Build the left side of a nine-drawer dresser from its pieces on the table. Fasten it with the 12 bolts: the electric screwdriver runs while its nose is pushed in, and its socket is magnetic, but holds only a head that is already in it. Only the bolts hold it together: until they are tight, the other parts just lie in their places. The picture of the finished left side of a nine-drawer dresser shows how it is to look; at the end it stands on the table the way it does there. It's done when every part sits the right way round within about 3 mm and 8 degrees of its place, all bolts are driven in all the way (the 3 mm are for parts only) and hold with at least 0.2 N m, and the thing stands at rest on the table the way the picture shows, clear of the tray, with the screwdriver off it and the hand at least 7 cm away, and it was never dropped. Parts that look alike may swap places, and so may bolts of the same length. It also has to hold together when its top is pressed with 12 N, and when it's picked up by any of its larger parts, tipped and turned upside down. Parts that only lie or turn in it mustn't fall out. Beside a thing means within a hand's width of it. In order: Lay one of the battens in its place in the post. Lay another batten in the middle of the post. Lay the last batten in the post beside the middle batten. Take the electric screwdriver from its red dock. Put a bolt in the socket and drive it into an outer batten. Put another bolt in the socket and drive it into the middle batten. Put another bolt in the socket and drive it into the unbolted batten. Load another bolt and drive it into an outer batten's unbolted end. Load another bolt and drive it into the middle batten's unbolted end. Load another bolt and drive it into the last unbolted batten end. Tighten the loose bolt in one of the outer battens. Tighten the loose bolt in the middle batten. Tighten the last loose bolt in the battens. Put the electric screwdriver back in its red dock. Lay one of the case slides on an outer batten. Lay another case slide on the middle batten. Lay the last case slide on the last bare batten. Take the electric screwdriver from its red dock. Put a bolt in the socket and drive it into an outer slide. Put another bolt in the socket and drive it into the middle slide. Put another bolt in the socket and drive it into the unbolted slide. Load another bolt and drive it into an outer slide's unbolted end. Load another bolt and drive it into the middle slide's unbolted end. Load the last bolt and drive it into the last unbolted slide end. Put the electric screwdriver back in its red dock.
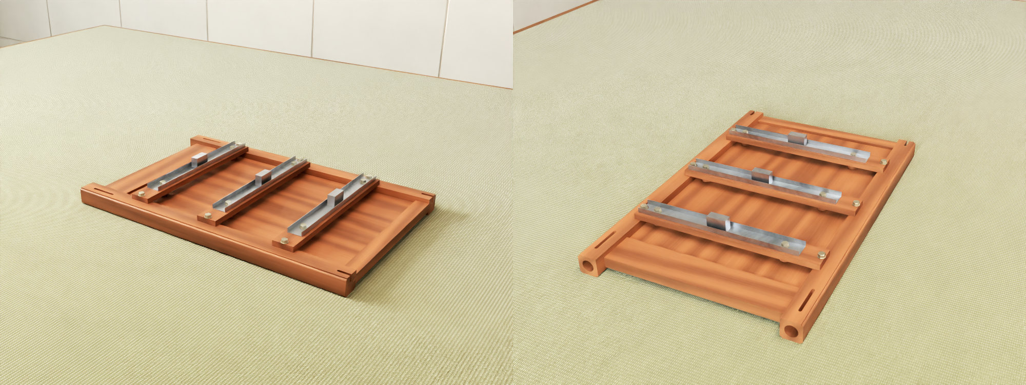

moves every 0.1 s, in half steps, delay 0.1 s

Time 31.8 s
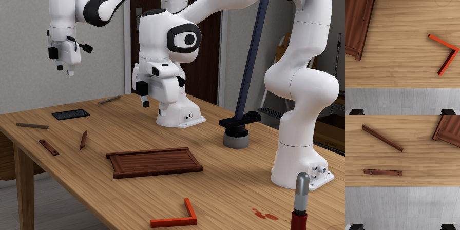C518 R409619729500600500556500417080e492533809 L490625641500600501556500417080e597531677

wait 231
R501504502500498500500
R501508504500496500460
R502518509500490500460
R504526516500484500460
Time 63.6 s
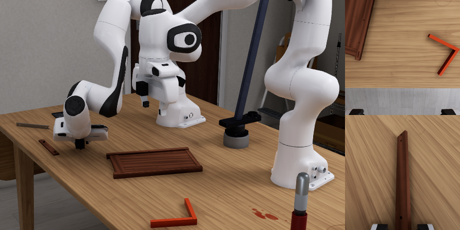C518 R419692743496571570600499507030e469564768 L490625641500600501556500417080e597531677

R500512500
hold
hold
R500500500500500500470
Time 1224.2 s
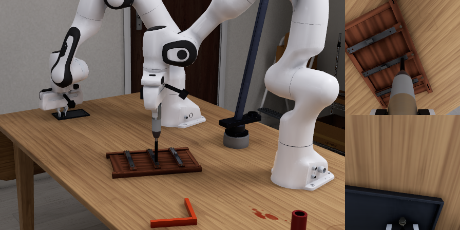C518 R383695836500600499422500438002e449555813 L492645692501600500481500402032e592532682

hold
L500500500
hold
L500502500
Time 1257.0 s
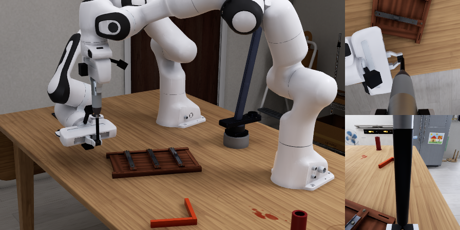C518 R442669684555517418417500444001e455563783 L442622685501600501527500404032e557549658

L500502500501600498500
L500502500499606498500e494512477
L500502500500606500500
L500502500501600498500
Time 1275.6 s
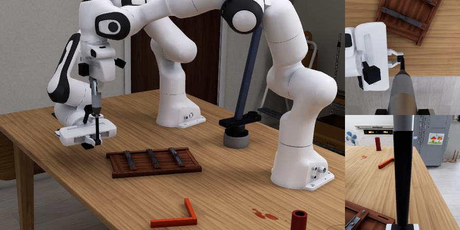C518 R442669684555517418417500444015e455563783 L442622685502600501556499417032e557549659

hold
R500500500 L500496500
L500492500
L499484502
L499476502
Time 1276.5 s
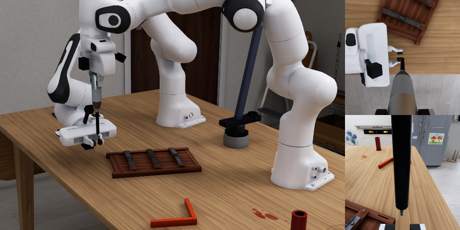C518 R442669684555517418417500444015e455563783 L442617685502600501556499417032e558548660

hold
L500500500
hold
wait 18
R499500502 L506500502502502501500
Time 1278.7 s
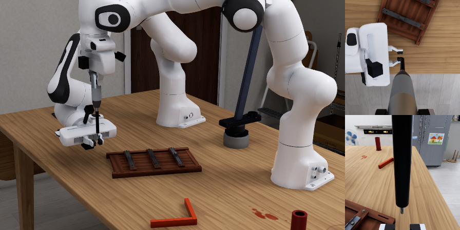C518 R442669684555517418417500444015e455563783 L442617685502600501556499417032e558548660

R498500506 L514502502502506501500
R492498514 L530506505500510500500
R487496523502500501500 L548508506498514499500
R482496540506500502500 L566512511500520500500
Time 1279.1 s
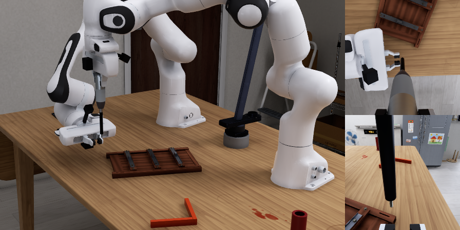C518 R441669687555518418417500444015e455562784 L448618686502600501550500413032e563544661

R479498556508500502500 L580514511500526500500
R473502576513500504500 L592516513500528500500
R476504587517498507496 L600514515498530499500
R474504594521496508500 L602512516499532498500
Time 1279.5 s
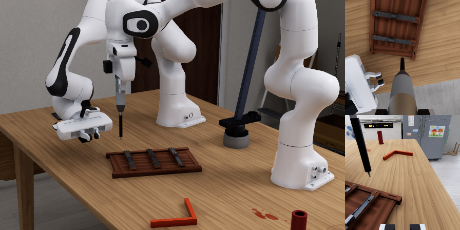C518 R436669702554526420417502444015e457556790 L467622689501600501530501405032e580535671

R476506601522496509500 L602510516499532498500
R477504604524498509500 L600508513498530499500
R479502606526498510500 L600508515498532499500
R476502610526498510500 L597516517498532499500
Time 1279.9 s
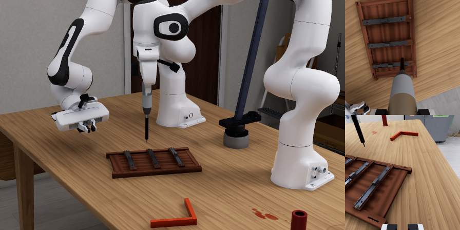C518 R431670724553543427418507444011e461549797 L489624692501600501506501400032e601532690

R474502609524498509500 L595526518499530498500
R474502607524498509500 L583536516499526498500
R474500607526498510500 L569542512499522498500
R474500609526498512500 L552542509500516500500
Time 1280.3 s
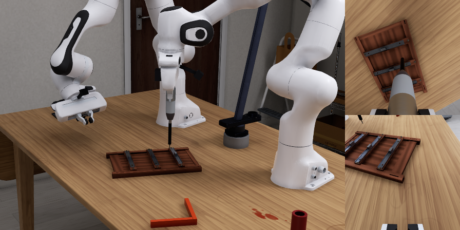C518 R426670748550559437417511445011e467543804 L507632695501600500486500401032e617535697

R476502610526498512500 L536536505500510500500
R474504609526500510500 L520526502499506498500
R472504608526500510500 L508516502
R474504609526500512500 L502508501
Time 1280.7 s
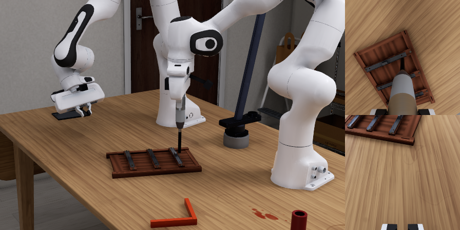C518 R420671771545573448416514447011e471540810 L512638696502600500481500402032e618535697

R476504608526500512500
R476504608526500512500
R474504609526500512500
R474506609524500511500
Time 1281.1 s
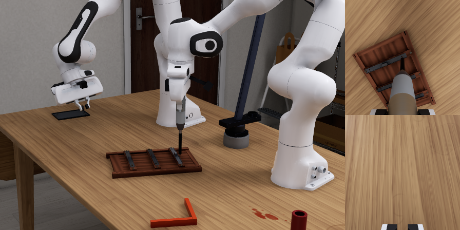C518 R415671794538585462415516450011e474538815 L512639696502600500481500402032e618535697

R474508607524500511500
R473510603525500514500
R472512600525500514500
R472516600524502511500
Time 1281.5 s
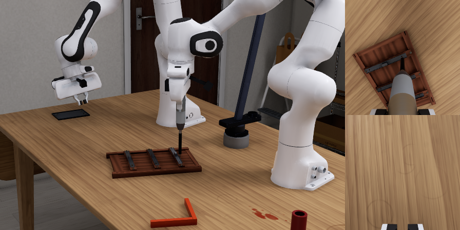C518 R410673816530593477413516454011e473537819 L512639696502600500481500402032e618535697

R472520602524502511500
R473524603523502513500
R478526602523502515500
R479530598521500513500
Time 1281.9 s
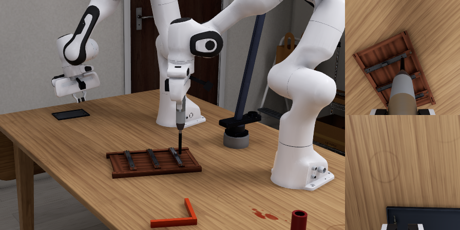C518 R404678838521597491411516458011e468540821 L512639696502600500481500402032e618535697

R479534592519500512500
R481534576518502510500
R487530559514502508500
R489524536510500507500
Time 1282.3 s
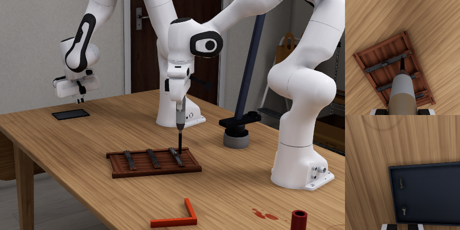C518 R401685854515599502409514460011e460545821 L512639696502600500481500402032e618535697

R494518519
R496508505
hold
hold
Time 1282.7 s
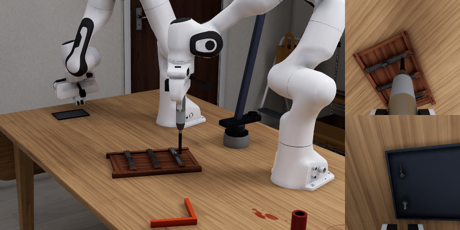C518 R400687857513599505409514461011e458546821 L512639696502600500481500402032e618535697

R500502500
hold
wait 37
R500500500500500500489
R501500498500504500500 L499500502
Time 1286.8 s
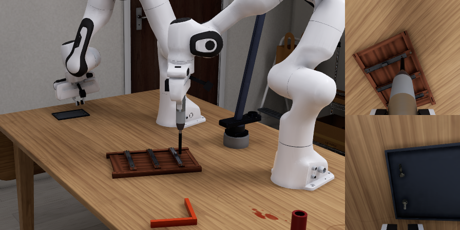C518 R400687857513599505409514461011e457547821 L512639696502600500481500402032e618535697

R502500499499508504500 L499502502
R506502495498516508500 L499506502
R508502494499524510500 L499508502
R511504493498530512500 L499510502
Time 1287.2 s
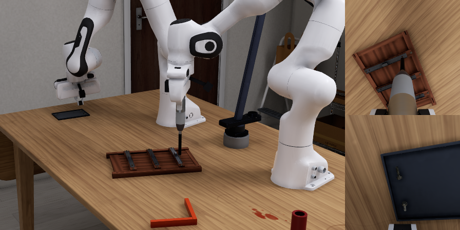C518 R401687856509600503405509471000e458546821 L512640696502600500481500402032e617534697

R509506492496530513500 L501510502
R508510494497524511500 L501510502
R506514493498516508500 L499508502
R504518495499510504500 L500504500
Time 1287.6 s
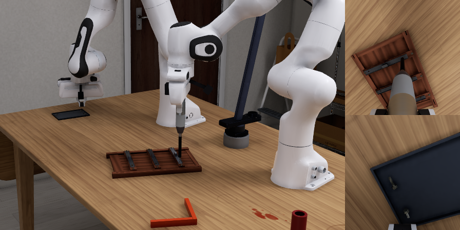C518 R403689854500600500401500489000e458546823 L512643697502600500481500402032e615534696

R501518498 L500502500
R499516502
R499510502
R500506500
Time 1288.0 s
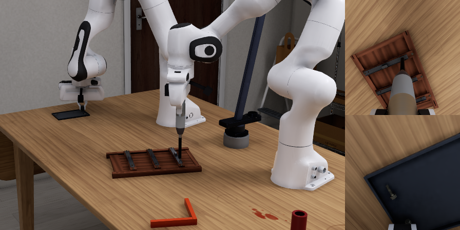C518 R403693854500600500400500491000e455548824 L512643697502600500481500402032e615534696

hold
R502504501
R500504500
hold
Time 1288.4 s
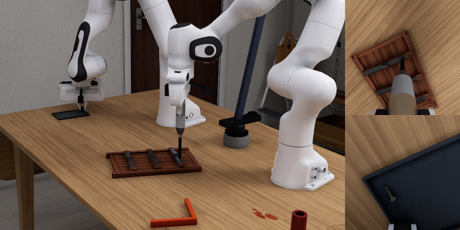C518 R403693854500600500400500491000e455548824 L512643697502600500481500402032e615534696

R499502498
R497502497
R495502494
R495502494
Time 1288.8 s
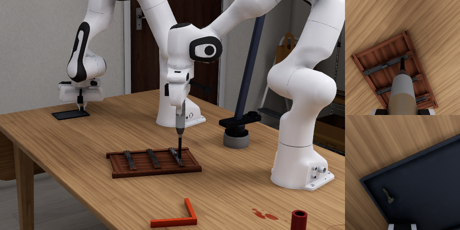C518 R402693854500600500400500491000e455548824 L512643697502600500481500402032e615534696

R496502493
R494504492
R492504493
R493504494
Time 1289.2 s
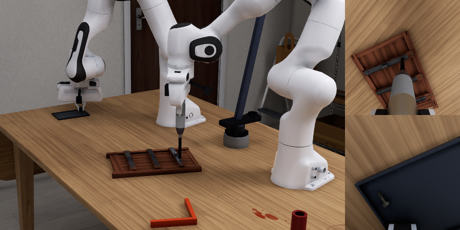C518 R401693853500600500400500491000e454549823 L512643697502600500481500402032e615534696

R493504494
R494504492
R492504491
R492504491
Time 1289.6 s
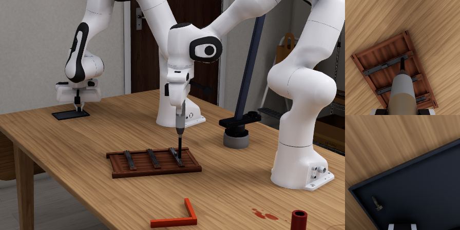C518 R399693851500600500400500491000e454549822 L512643697502600500481500402032e615534696

R492502491
R494502492
R493504494
R495502494
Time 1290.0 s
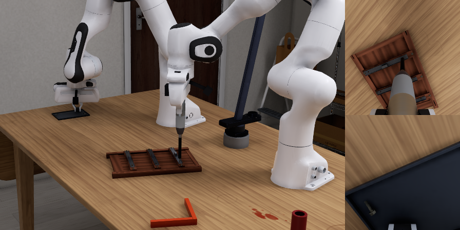C518 R398693850500600500400500491000e454549821 L512643697502600500481500402032e615534696

R497502495
R497498497
R498494499
R498490499
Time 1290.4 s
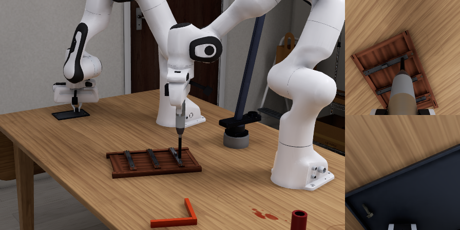C518 R397693849500600500400500491000e454549821 L512643697502600500481500402032e615534696

R500490500
R500492500
R500492500
R499488502
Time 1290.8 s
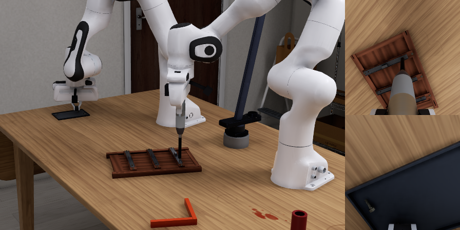C518 R397691849500600500400500491000e455548820 L512643697502600500481500402032e615534696

R501484504500500500514
R504484507500500500511
R505486510
R505490512
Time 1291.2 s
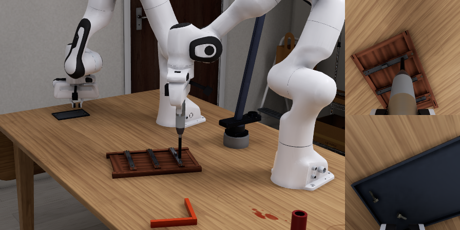C518 R398688851500600500400500491011e458546821 L512643697502600500481500402032e615534696

R503492509
R502496507
hold
hold
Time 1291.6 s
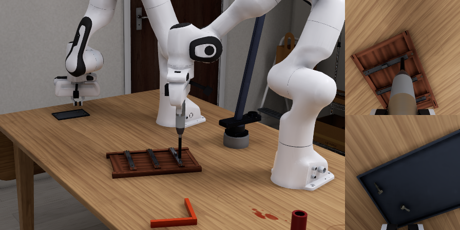C518 R398687852500600500400500491011e459545821 L512643697502600500481500402032e615534696

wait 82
R500498500
R500494500
R500486500500498500500
R500480500500494500500
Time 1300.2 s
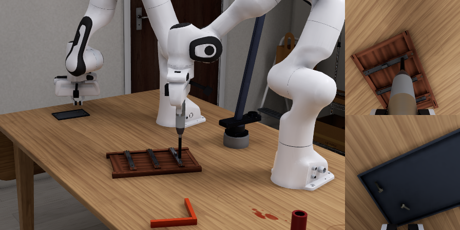C518 R398685852500600500400500490011e460545821 L512643697502600500481500402032e615534696

R499480502500488500500
R498482501500482500500
R498490501500474500500
R498496501500468500500
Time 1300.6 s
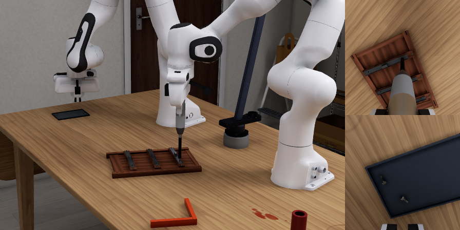C518 R398682852500600500403500477011e463543822 L512643697502600500481500402032e615534696

R497502503501466498500
R495504503500466500500
R496506501500464500500
R496506501500464500500
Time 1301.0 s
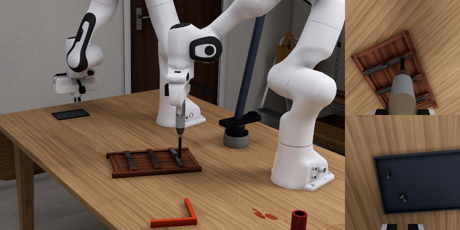C518 R397682853500600500412500452011e462543824 L512643697502600500481500402032e615534696

R496506501500466500500
R498506501500466500500
R498508501500466500500
R496512501500470500500
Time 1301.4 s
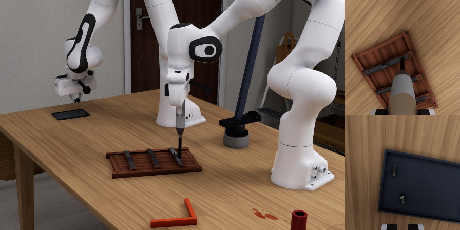C518 R396684853500600500428500431011e461544825 L512643697502600500481500402032e615534696

R498514501500478500500
R499514502500484500500
R499512502500490500500
R500510500
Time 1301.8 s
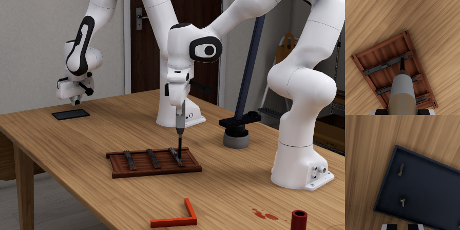C518 R396687853501600500438500421011e459546826 L512643697502600500481500402032e615534696

R500506500
R499502502499500502500
R500500500
hold
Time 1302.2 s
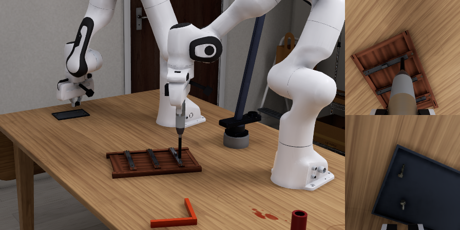C518 R396688853500600500439500421011e458546827 L512643697502600500481500402032e615534696

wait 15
R500502500
R500508500
R500516500500498500500
R500522500
